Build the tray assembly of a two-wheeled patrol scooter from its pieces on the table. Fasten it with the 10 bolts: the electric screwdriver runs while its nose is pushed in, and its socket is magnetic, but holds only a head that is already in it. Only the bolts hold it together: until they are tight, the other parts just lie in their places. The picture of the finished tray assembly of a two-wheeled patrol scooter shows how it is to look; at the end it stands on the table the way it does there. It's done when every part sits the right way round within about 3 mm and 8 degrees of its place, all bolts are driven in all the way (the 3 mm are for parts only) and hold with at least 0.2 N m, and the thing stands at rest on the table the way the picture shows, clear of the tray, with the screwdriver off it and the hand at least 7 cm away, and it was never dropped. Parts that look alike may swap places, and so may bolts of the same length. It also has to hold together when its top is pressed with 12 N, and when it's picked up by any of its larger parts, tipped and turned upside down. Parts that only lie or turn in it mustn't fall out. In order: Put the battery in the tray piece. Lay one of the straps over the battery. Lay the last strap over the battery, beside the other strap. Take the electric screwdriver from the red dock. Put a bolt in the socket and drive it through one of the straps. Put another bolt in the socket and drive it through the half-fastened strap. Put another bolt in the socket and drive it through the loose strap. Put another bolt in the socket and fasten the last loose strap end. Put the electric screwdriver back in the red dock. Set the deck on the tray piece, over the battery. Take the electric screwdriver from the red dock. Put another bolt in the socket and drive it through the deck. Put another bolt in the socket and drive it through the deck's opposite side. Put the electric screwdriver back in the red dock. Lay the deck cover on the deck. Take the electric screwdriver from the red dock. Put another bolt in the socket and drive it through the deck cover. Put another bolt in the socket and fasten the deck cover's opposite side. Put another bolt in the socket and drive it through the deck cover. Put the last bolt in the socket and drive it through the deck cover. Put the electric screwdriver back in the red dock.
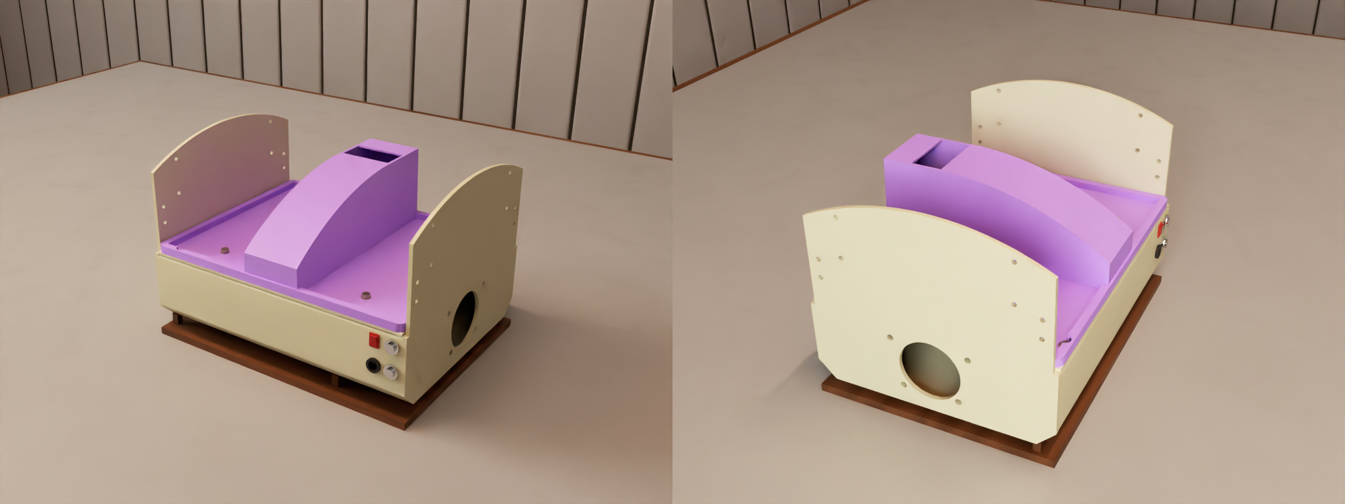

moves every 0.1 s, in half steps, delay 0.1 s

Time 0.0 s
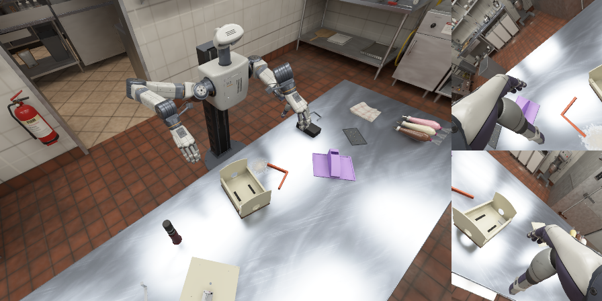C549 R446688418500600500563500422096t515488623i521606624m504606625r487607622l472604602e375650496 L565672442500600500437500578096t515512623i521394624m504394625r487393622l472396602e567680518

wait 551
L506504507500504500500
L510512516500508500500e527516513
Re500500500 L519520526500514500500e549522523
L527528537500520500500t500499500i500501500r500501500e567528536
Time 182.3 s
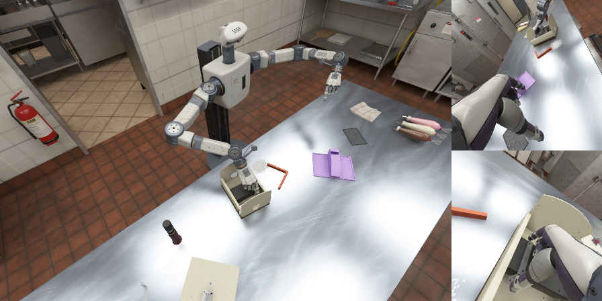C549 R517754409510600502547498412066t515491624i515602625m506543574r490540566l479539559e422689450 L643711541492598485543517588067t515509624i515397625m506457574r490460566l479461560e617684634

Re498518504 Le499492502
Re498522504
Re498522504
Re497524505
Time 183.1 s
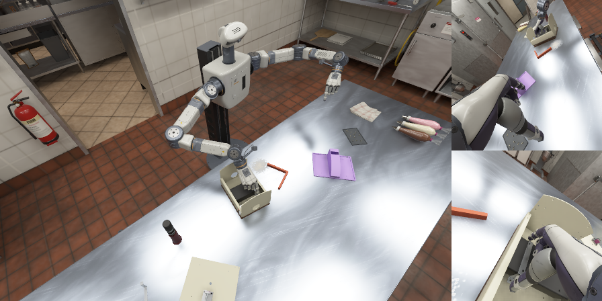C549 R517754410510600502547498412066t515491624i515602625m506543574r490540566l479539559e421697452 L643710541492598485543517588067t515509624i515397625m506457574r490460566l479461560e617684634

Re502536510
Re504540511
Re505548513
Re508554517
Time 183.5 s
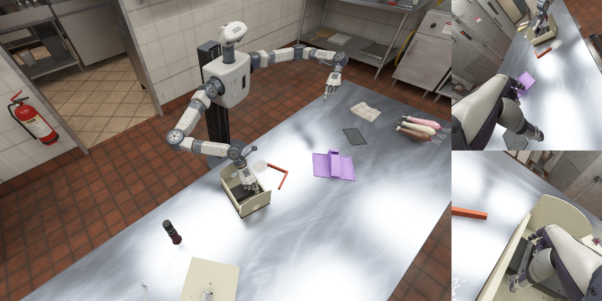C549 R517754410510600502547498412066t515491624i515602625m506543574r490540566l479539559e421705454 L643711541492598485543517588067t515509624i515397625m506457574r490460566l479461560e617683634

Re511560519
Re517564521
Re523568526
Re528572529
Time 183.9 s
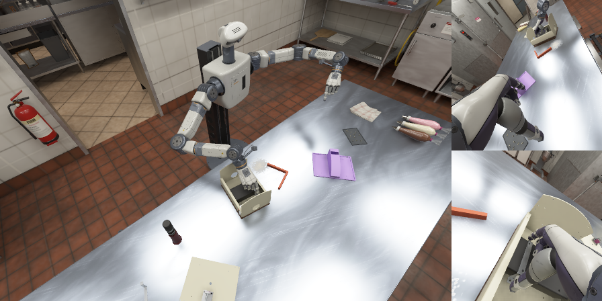C549 R517754409510599503547498412066t515491624i515602625m506543574r490540566l479539559e424721460 L643711541492598485543517588067t515509624i515397625m506457574r490460566l479461560e617683634

Re534574531
Re530556525
hold
hold
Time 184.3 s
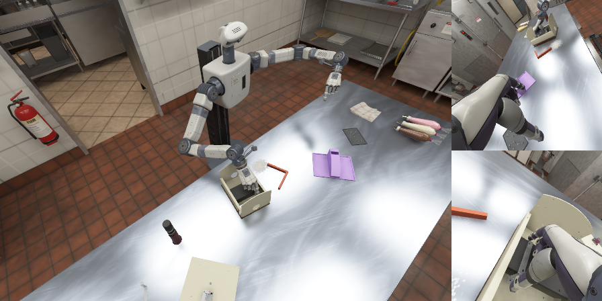C549 R517754410510599503547498412066t515491624i515602625m506543574r490540566l479539559e429732464 L644711541492598485543517588067t515509624i515397625m506457574r490460566l479461560e617683634

hold
hold
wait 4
R500496500
R500492500499500502500
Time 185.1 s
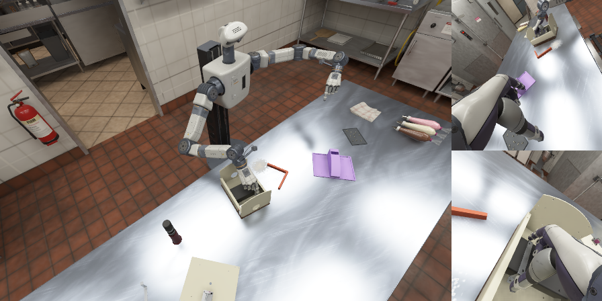C549 R517754410510600502547498412066t515491624i515602625m506543574r490540566l479539559e430732464 L643711541492598485543517588067t515509624i515397625m506457574r490460566l479461560e617683634

R499482502
R499472502
R498456499
R499442497
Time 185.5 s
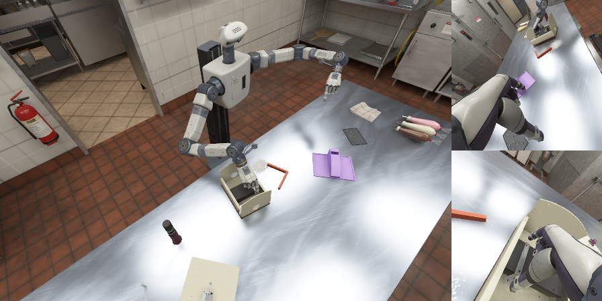C549 R517749410509600502547498412066t515491624i515602625m506543574r490540566l479539560e430731463 L643711541492598485543517588067t515509624i515397625m506457574r490460566l479461560e617683634

R500430500498500499500
R502422501
R509420500496496500500
R519418498491494500500
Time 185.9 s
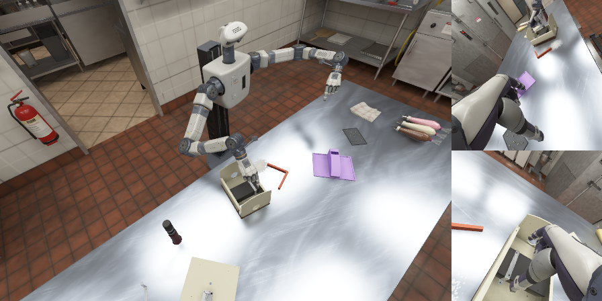C549 R518731409509600500548495412067t515491624i515602625m506543574r490540566l479539560e434725457 L643711541492598485543517588067t515509624i515397625m506457574r490460566l479461560e617683634

R529422498487492500500
R538428500486492502500
R539440503487492500500
R534452503487492500500
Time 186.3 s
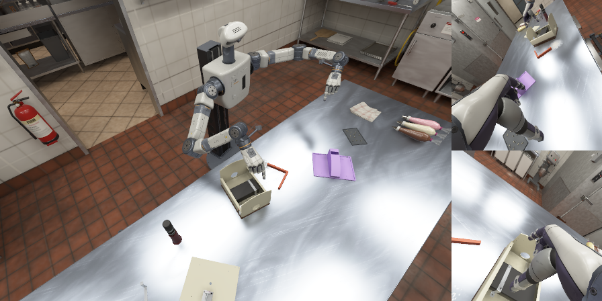C549 R524717409509599491552488416067t515491624i515602625m506543574r490540566l479539560e440720452 L643711541492599485543517588067t515509624i515397625m506457574r490460566l479461560e617683634

R523468502489494499500
R513480500
R507490499498498499500
hold
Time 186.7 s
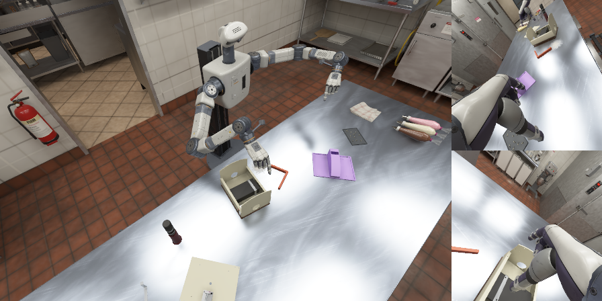C549 R529711409509599486555483418067t515491624i515602625m506543574r490540566l479539560e446718450 L643711541492598485543517588067t515509624i515397625m506457574r490460566l479461560e617683634

hold
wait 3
B500499500
B499495501
B498488502
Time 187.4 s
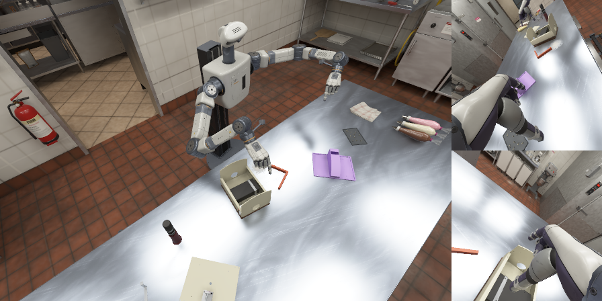C549 R529710409510598485555483419067t515491624i515602625m506543574r490540566l479539560e446718450 L643711541492598485543517588067t515509624i515397625m506457574r490460566l479461560e616683634

B497480503
B495473505
R496502498 B494467506
B493461507
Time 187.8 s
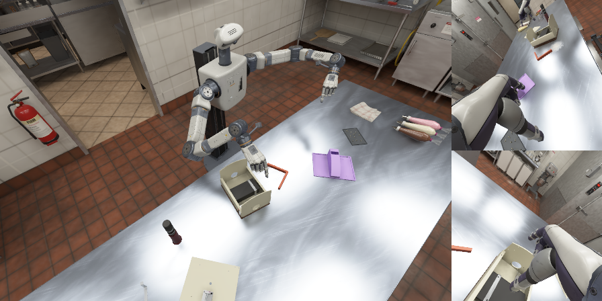C549 R523711403510598486556483419067t515491624i515602625m506543574r490540566l479539560e441718444 L636711537492598484542517589067t515509624i515397625m506457574r490460566l479461560e610683630

B491455508
B490450509
B489445510
B487441511
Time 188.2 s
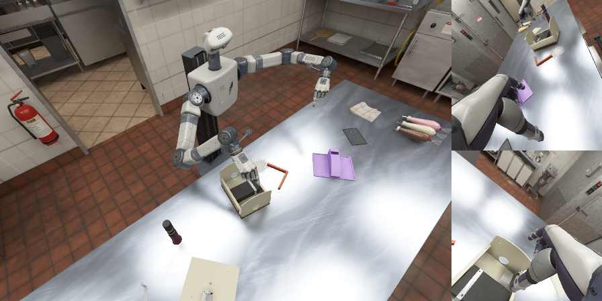C549 R511710392510598486558483421067t515491624i515602625m506543574r490540566l479539560e429718431 L621711528493598484540518590067t515509624i515397625m506457574r490460566l479461560e593683621

B486438511
B485435512
B484433512
B483432512
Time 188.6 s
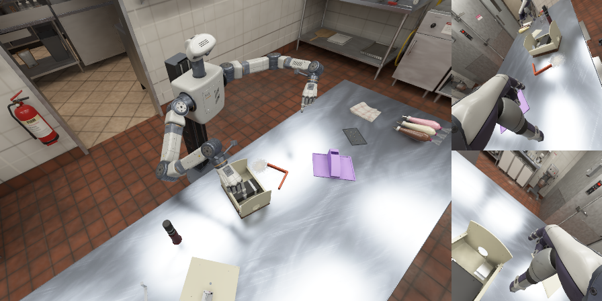C549 R495711376510598486561483423067t515491624i515602625m506543574r490540566l479539560e412718412 L600711516493598484537517591067t515509624i515397625m506457574r490460566l479461560e569683608

B482431512
B481431513
B481433513
B481435512
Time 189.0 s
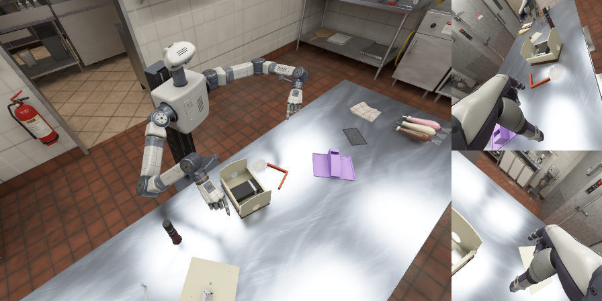C549 R477711358511598487564483425067t515491624i515602625m506543574r490540566l479539560e392718392 L576711502494598484533517593067t515509624i515397625m506457574r490460566l479461560e542683593

B481437511
B481439511
B481442511
B483447510
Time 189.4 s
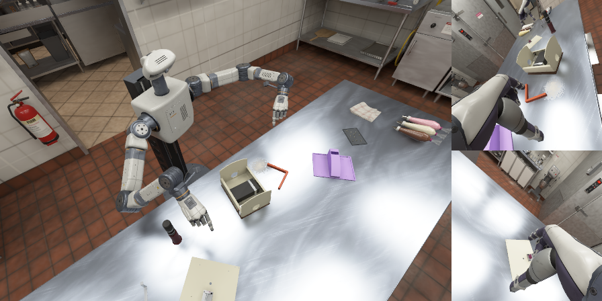C549 R460711342512598487567483428067t515491624i515602625m506543574r490540566l479539560e374718372 L554711489495599484530517594067t515509624i515397625m506457574r490460566l479461560e517683579

B484452509
B485457508
B486463507
B488469506
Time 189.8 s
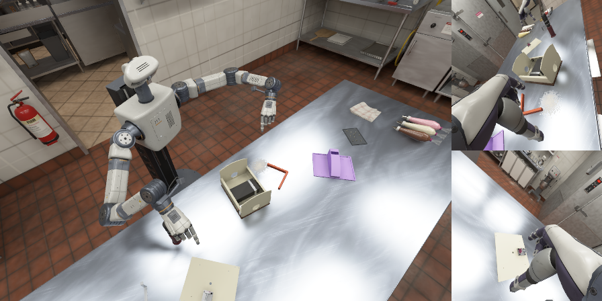C549 R447711330512598487569483429067t515491624i515602625m506543574r490540566l479539560e361718357 L538711480495599484527517595067t515509624i515397625m506457574r490460566l479461560e497683568

B491475504
B493482503
B496489502
B499495501
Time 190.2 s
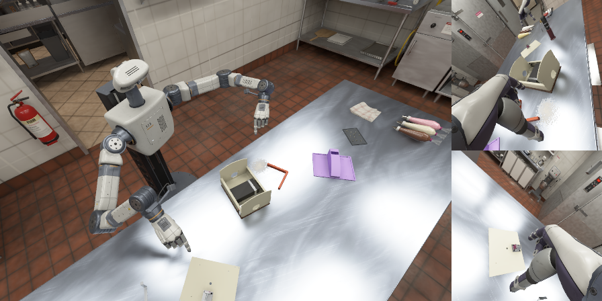C549 R441711325512598488569483430067t515491624i515602625m506543574r490540566l479539560e353718350 L529710475495599484526517595067t515509624i515397625m506457574r490460566l479461560e486683562

hold
hold
hold
hold
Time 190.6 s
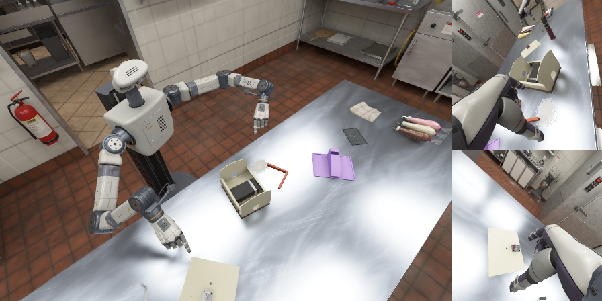C549 R441711325512598487570483430067t515491624i515602625m506543574r490540566l479539560e352718349 L529711476495598483526517595067t515509624i515397625m506457574r490460566l479461560e485683562

hold
hold
hold
hold
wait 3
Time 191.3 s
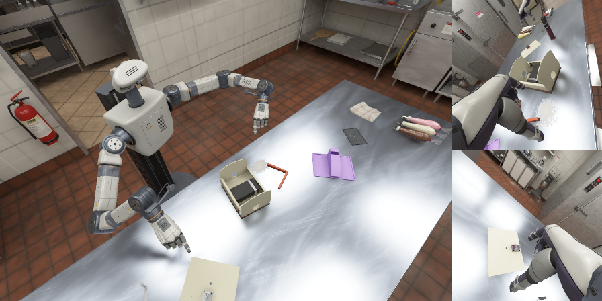C549 R441711324512598487570483430067t515491624i515602625m506543574r490540566l479539560e352718349 L529711475495598483526517595067t515509624i515397625m506457574r490460566l479461560e485683562

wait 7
R498502499499500502500
R494508495498504504500
R487516485498508510500
R481526475494512517500
R475536464492516523500
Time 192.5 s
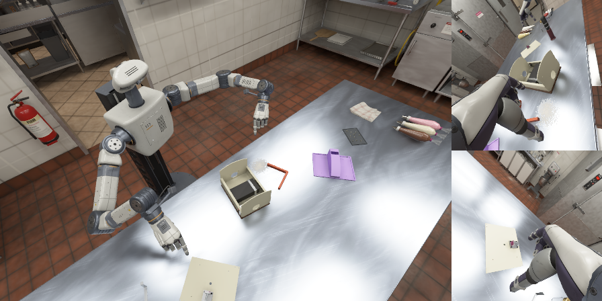C549 R438714321504599485567486427067t515491624i515602625m506543574r490540566l479539560e352717349 L529711475495598483526517595067t515509624i515397625m506457574r490460566l479461560e485683562

R466548455491520529500
R457558446488524534500
R454566443487526536500
R454568443487526538500
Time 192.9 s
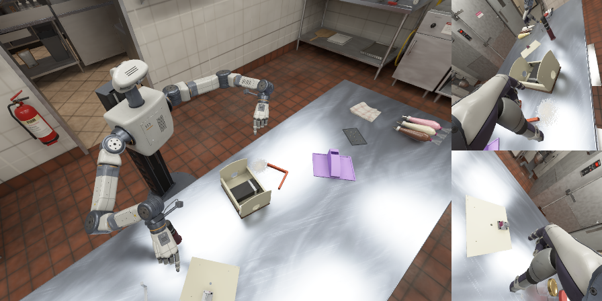C549 R430724312481596479558493419067t515491624i515602625m506543574r490540566l479539560e351716348 L529711475495598483526517595067t515509624i515397625m506457574r490460566l479461560e485683562

R457566442486528540500
R459562441487526538500
R458560443488524534500
R456560448489522532500
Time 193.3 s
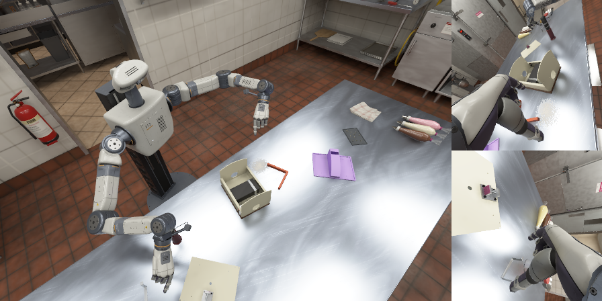C549 R419738299451584478541500409067t515491624i515602625m506543574r490540566l479539560e353717348 L529711475495598483526517595067t515509624i515397625m506457574r490460566l479461560e485683562

R454558456490520526500
R457554469493514519500
R462548478496508514500
R466540484497504507500
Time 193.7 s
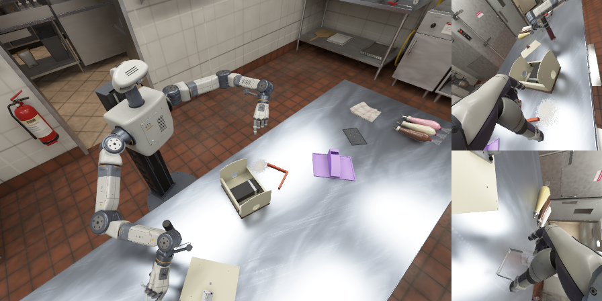C549 R408750290434573481529501404067t515491624i515602625m506543574r490540566l479539560e355719349 L529711475495598483526517595067t515509624i515397625m506457574r490460566l479461560e485683562

R469530490
R476522495
R484514497500500500500
R492508498
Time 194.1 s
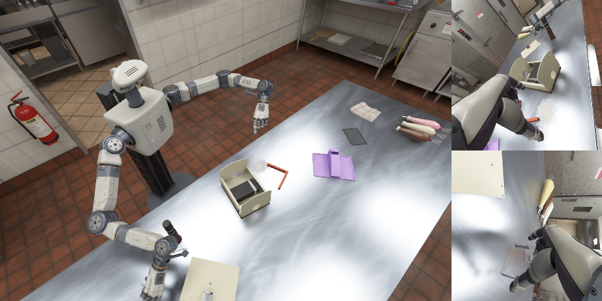C549 R402756288432571481527500404067t515491624i515602625m506543574r490540566l479539560e351720350 L529711475495598483526517595067t515509624i515397625m506457574r490460566l479461560e485683562

hold
hold
R500500500
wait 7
R498502499
R494504499
R489510499
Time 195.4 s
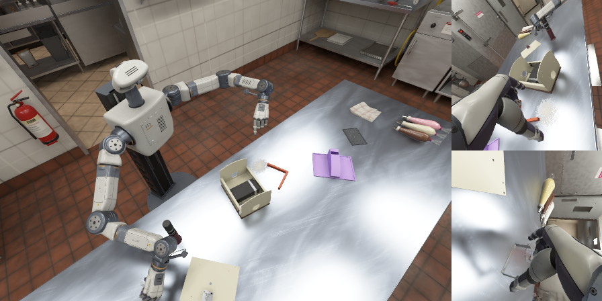C549 R402756288432571481528500404067t515491624i515602625m506543574r490540566l479539560e350720350 L529711475495598483526517595067t515509624i515397625m506457574r490460566l479461560e485683562

R486514498
R484514497500498500500
R486512498
R489512499
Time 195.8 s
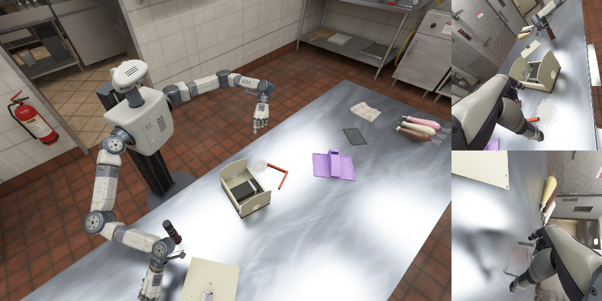C549 R399759288432571480528500404067t515491624i515602625m506543574r490540566l479539560e347721350 L529711475495598483526517595067t515509624i515397625m506457574r490460566l479461560e485683562

R494508499
R496504498
hold
hold
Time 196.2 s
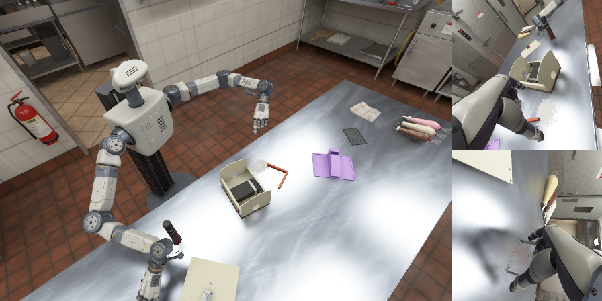C549 R397761287432571480528500404067t515491624i515602625m506543574r490540566l479539560e345721351 L529711475495598483526517595067t515509624i515397625m506457574r490460566l479461560e485683562

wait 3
Rt500509501i500489501
Rt500513501i500485501
Rt500512500i500487500
Rt500508499i500496500
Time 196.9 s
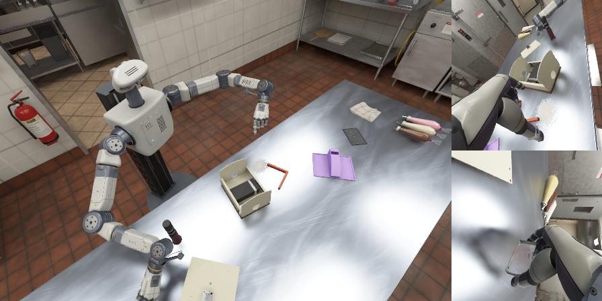C549 R397761287432571480528500404052t515500625i515591626m506543574r490540566l479539560e345721351 L529711475495598483526517595067t515509624i515397625m506457574r490460566l479461560e485683562

Rt500501500
Rt500505501i501491501m500500498r500501498l500501498
Rt500510502i501484501m500500497r500500497l500500497
Rt500513501i501486500m500500497r500500497
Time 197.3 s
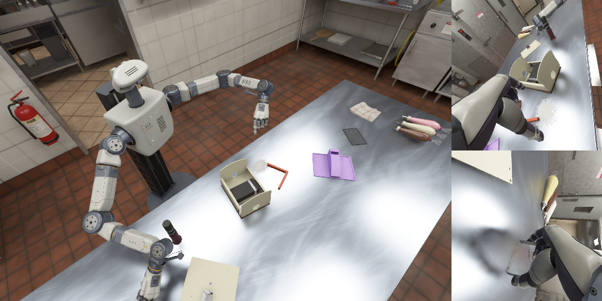C549 R397761287432571480528500404051t515500625i515589626m506544572r490540564l479539558e346721351 L529711475495598483526517595067t515509624i515397625m506457574r490460566l479461560e485683562

Rt500516501i500486500m500500497r500500497l500500497
Rm500500497r500500497
Rm500500497l501501498
Rm500500497r500501497l501501498
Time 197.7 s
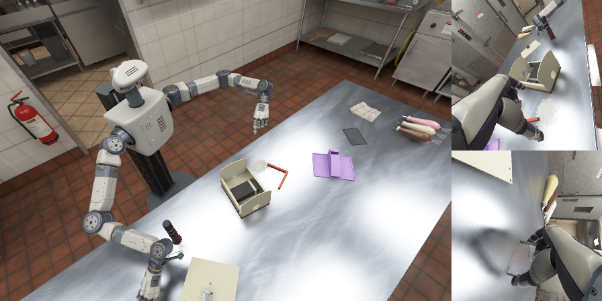C549 R397761287432571480528500404051t515500625i515588626m506544569r490540561l479539555e346721351 L529711475495598483526517595067t515509624i515397625m506457574r490460566l479461560e485683562

Rm500500497l500501498
Rm500500497r500501497l500500498
Rm500500497l500500498
Rr500501498l500501498
Rm500501498
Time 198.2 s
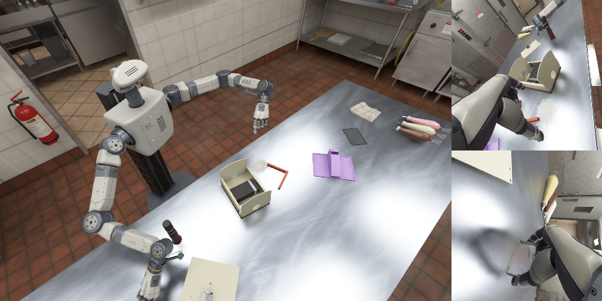C549 R397761287432571480528500404051t515500625i514588626m506544564r490541557l479540552e346721351 L529711475495598483526517595067t515509624i515397625m506457574r490460566l479461560e485683562

Rr500501499
Rr500501499l500501500
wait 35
R500498500 L499500497
R501496503 L497498492499500502500
R499490502500502500500 L493496481496500505500
R498482499e499488493 L489494473495502506500
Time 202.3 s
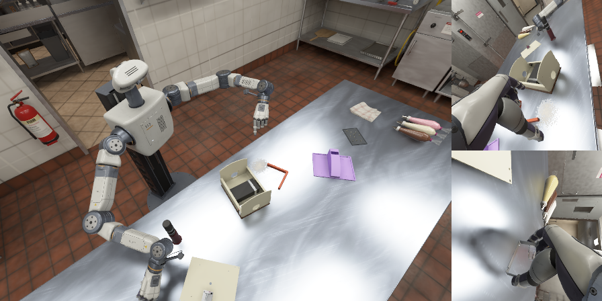C549 R397760287432571480528500404051t515500625i514588626m506545563r490543556l479542551e345721351 L529710475495598483526518595067t515509624i515397625m506457574r490460566l479461560e486683561

R500468500498500499500 L485492462494502508500
R501454503495500497500 L482490454492502512500
R502440505490500493500 L479490450490502513500
R505428509484500488500 L478492448489502515500
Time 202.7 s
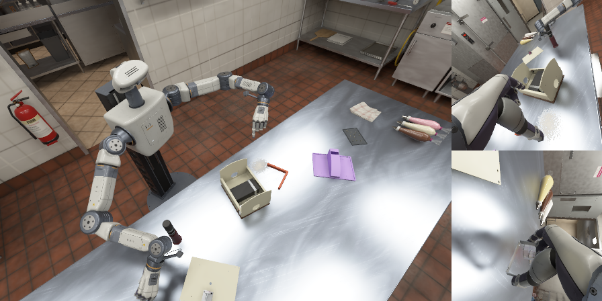C549 R397754288433571479528498404051t515500625i514588626m506545563r490543556l479542551e344718349 L525709467488597479526524594067t515509624i515397625m506457574r490460566l479461560e487685557

R506416516475498482500 L478492443489504515500e513504468
R509412524470496475500e465472495 L479490441489504515500
R511406527465496470500 L474488442490502513500
R515402525463494465500 L473490441490502513500
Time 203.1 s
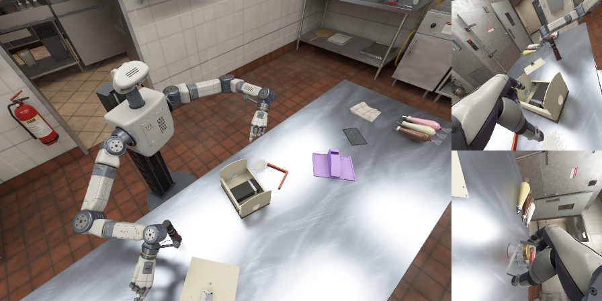C549 R399737291443575466528478406051t515500625i514588626m506545563r490543556l479542551e338713348 L520707454477593471525534591067t515509624i515397625m506457574r490460566l479461560e490686550

R517408526464490463500 L474492443489502515500
R516406527465488461500 L475488440489502515500
R519416535468486461500 L473486439489502515500
R524434542470482460500 L475492440489502515500
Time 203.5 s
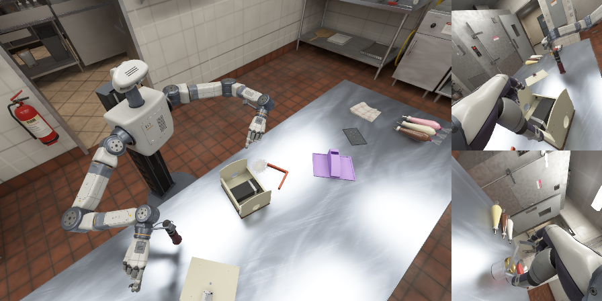C549 R403716296467575442523447419051t515500625i514588626m506545563r490543556l479542551e331707348 L514704441467588465522544587067t515509624i515397625m506457574r490460566l479461560e492688543

R534452549473480459500e477484502 L477492441489502515500
R542466557478478458500 L477492441490502513500
R549480565479474459500 L475490440490502513500
R558492569482472458500 L473490439489504515500
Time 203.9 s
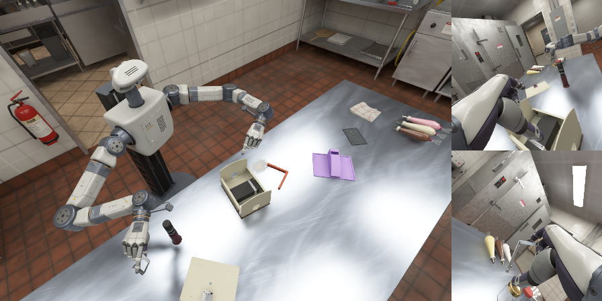C549 R412703306500566425513426435051t515500625i514588626m506545563r490543556l479542551e326704348 L508702428457580459519553583067t515509624i515397625m506457574r490460566l479461560e493691533

R563500572485470457500 L473492439489502515500e498532448
R565506573486468458500 L474492442489502515500
R564506574490466460500 L474494443490502513500
R563506572492464461500 L473492441490502513500e492532446
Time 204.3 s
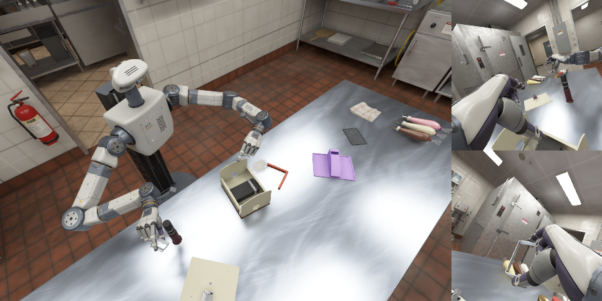C549 R426702321536551421501416446051t515500625i514588626m506545563r490543556l479542551e329714351 L502699414448572454515561578067t515509624i515397625m506457574r490460566l479461560e493697523

R563504569494462462500e515542516 L475492440489502515500
R563508569497460463500 L475492440489502515500
R562510571499458464500 L476490442490502513500e483526441
R560510575501456465500 L477492445490502513500
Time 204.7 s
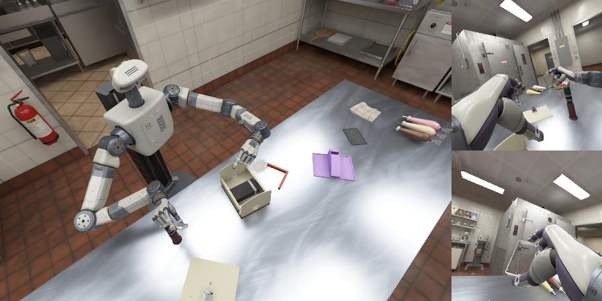C549 R441702337568533434491415449051t515500625i514588626m506545563r490543556l479542551e333724355 L496697401440562449509568573067t515509624i515397625m506457574r490460566l479461560e491702511

R559508572503456466500e521534516 L478494448491502514500
R558506569506456469500 L479496450492502512500
R560506566506454472500 L478504457494502508500
R561510562508454473500 L479508466496500505500
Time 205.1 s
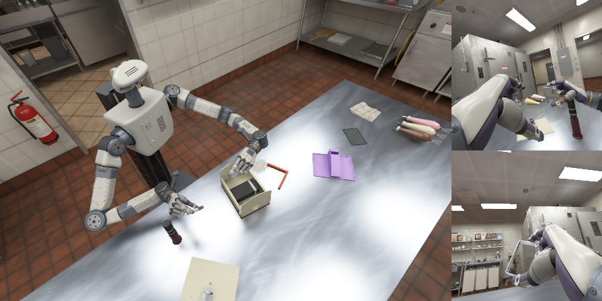C549 R455703354591513461487419443051t515501625i514588626m506545563r490543556l479542551e338733359 L491695390434553447504573568067t515509624i515397625m506457574r490460566l479461560e487707499

R556516555508460477500e533524515 L476510476
R543518545506466483500 L476514480
R531516532504474486500 L477516483
R521516521504482491500 L477518483
